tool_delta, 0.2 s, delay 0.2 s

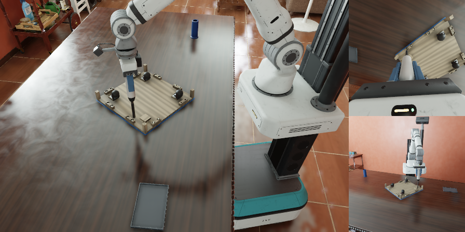R -155 581 783, -1 100 0, -27 0 96, 30. Base. Camera 776, 0 68 73, 100 0 0

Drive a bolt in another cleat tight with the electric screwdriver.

R454477493500499523470 B500500500
